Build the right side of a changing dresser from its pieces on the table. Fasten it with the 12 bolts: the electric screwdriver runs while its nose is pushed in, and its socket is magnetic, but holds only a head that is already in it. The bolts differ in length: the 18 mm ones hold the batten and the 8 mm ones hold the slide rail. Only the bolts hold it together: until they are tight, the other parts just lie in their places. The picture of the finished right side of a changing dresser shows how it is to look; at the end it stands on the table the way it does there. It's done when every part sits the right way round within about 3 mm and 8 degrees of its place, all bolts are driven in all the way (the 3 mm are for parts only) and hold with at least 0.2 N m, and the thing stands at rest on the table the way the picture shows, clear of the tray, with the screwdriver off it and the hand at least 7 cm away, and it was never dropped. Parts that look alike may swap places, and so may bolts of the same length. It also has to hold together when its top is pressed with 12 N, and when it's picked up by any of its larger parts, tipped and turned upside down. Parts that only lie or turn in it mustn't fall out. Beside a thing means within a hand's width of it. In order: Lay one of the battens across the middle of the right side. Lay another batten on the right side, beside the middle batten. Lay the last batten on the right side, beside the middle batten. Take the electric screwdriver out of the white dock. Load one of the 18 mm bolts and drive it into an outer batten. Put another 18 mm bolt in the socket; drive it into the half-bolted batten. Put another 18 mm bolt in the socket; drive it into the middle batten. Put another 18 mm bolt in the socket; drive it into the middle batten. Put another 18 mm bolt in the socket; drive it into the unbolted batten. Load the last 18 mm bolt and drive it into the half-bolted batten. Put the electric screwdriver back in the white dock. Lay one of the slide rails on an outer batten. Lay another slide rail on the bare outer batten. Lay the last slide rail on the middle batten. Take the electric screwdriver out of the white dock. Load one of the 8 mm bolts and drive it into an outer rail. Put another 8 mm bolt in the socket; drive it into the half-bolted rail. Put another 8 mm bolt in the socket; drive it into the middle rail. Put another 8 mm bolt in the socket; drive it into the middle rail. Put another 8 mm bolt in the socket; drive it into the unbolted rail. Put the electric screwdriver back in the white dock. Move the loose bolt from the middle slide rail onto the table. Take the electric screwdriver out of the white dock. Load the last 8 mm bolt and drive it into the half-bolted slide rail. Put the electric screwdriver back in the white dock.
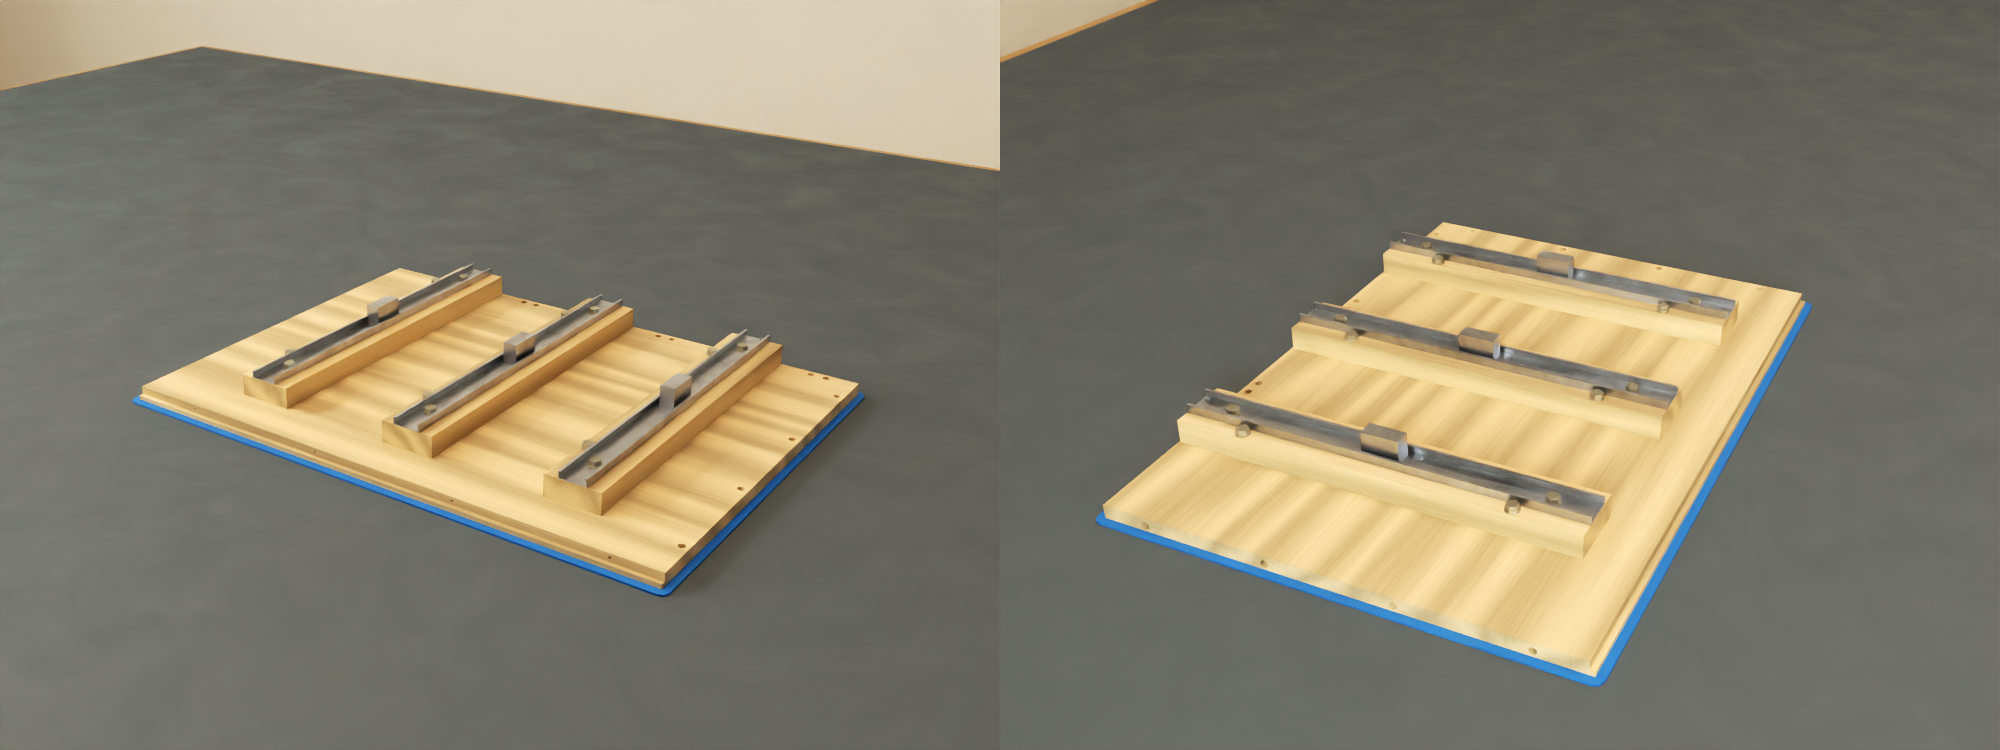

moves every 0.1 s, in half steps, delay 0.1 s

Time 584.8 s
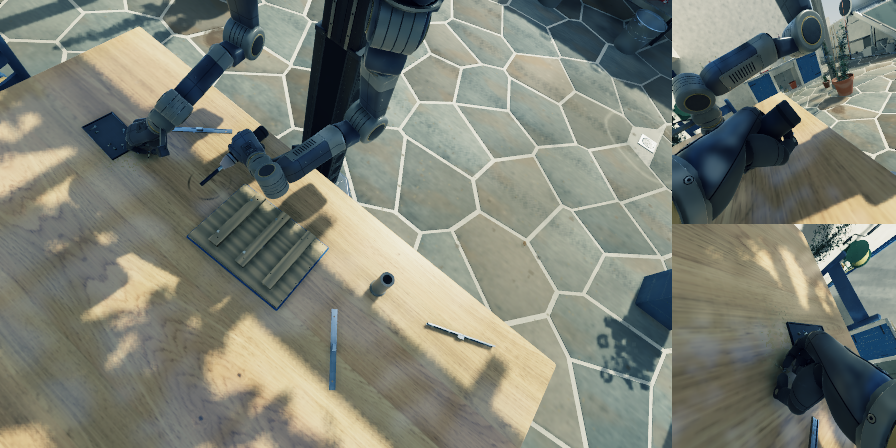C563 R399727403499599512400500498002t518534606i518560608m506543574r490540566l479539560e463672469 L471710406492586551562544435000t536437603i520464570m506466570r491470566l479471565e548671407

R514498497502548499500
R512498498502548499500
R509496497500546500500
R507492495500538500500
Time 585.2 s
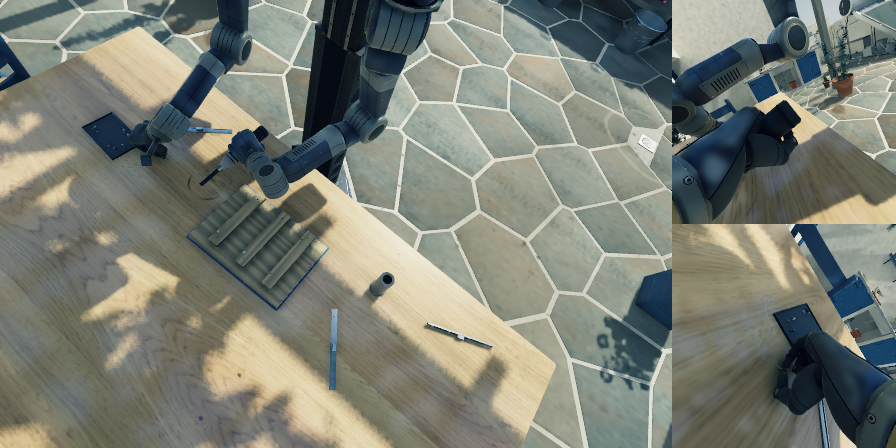C563 R401727402504599512406499534002t518534606i518559608m506543574r490540566l479539560e455671462 L471710406492586551562544435000t536437603i520464570m505466570r491470566l479471565e548671407

R503482497499522498500
R499468498499508498500 Lm500490489
R500452500500502500500
R500446500
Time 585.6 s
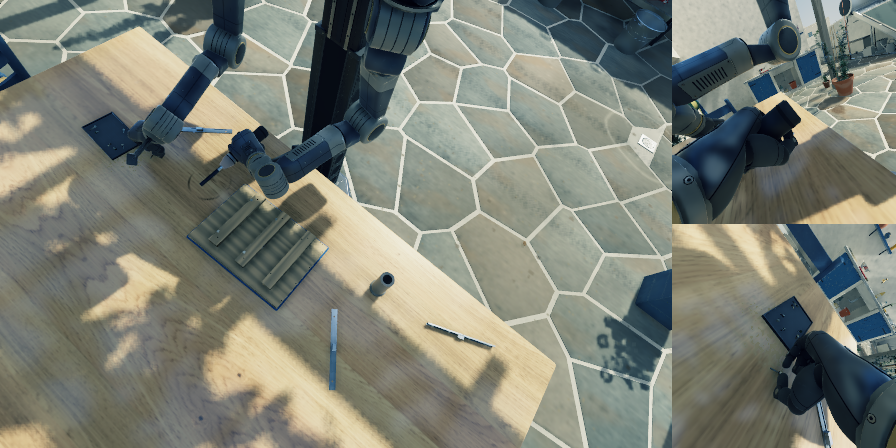C563 R402722401506599511412500548002t518534606i518559608m506543574r490540566l479539560e452670457 L471710406492586551562544435000t536437603i520464570m505466570r491470566l479471565e548671407

R501454502
R501468502
R501484502
hold
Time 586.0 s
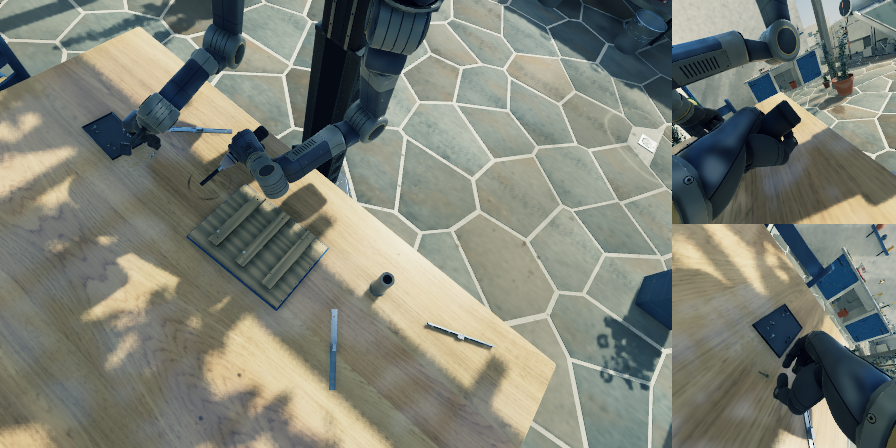C563 R402713401506599511412500548002t518534606i518559608m506543574r490540566l479539560e451670456 L471710406492586551562544435000t536437603i520464570m505465571r491470566l479471565e548671407

R501498502
Lm500492487
hold
hold
hold
hold
hold
Lm500492486
Li501492486
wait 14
Li501491487m500492486
hold
hold
hold
hold
hold
hold
hold
hold
hold
Lm501492485
hold
hold
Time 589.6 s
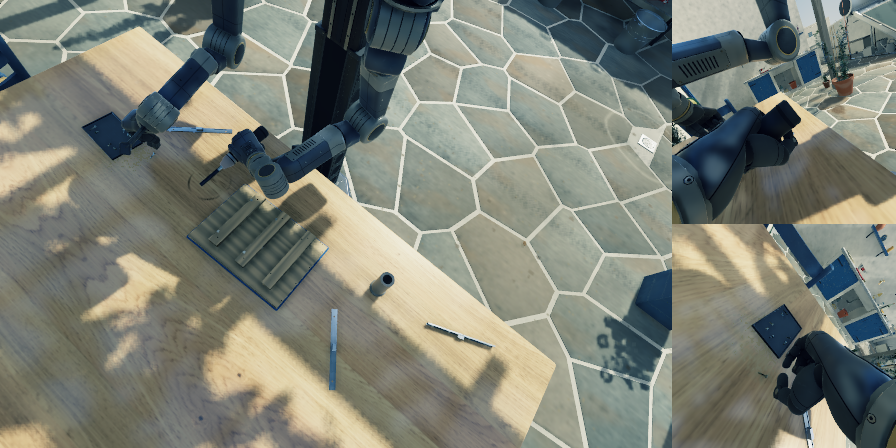C563 R402713401506599511412500548002t518534606i518559608m506543574r490540566l479539560e451670456 L471710406492586551562544435000t536437603i520464570m506466570r491470566l479471565e548671407

hold
Lm500491487
hold
hold
hold
Lm499491487
Li502491487m499491488
hold
Ll499489482
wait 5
Lm500490489
hold
hold
Li501492486
hold
hold
hold
hold
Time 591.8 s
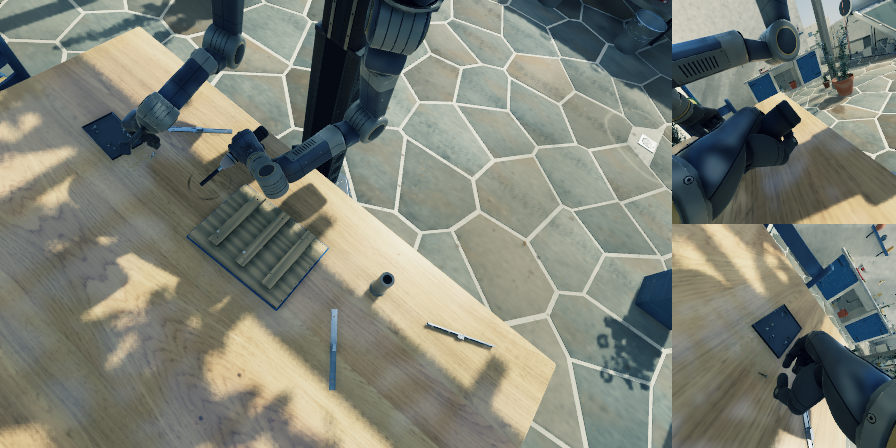C563 R402713401506599511412500548002t518534606i518559608m506543574r490540566l479539560e451670456 L471710406492586551562544435000t536437603i520464570m505465571r491470566l478471564e548671407

hold
hold
hold
hold
Lm500492487
hold
hold
hold
hold
Ll500488481
Li501491487
Lm500492486
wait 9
Ll499488482
hold
hold
hold
hold
hold
Lr499489489
hold
hold
hold
hold
hold
Lm500492485
hold
hold
hold
Lm500491487
hold
hold
hold
Lm500491488
hold
hold
R501498502500498500500
R500498500499492498500
